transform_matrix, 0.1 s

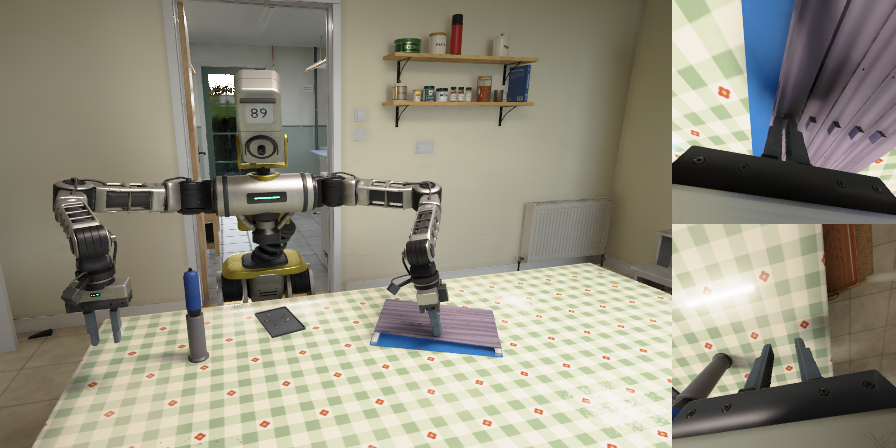R 457 -378 113, -1 0 -100, 0 -100 0, 30. L 482 378 33, 13 23 -97, -86 51 0, 7. Base. Camera 1322 -116 554, -93 25 -25, 26 96 0
right matrix: 1.000 0.000 -0.009 0.457 0.000 -1.000 -0.002 -0.378 -0.009 0.002 -1.000 0.113; gripper: 0.030
left matrix: -0.490 -0.862 0.130 0.482 -0.832 0.507 0.227 0.378 -0.261 0.003 -0.965 0.033; gripper: 0.007
base: 0.000 0.000 0.000

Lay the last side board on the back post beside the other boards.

left matrix: -0.490 -0.862 0.130 0.481 -0.831 0.507 0.227 0.375 -0.261 0.003 -0.965 0.032; gripper: 0.000
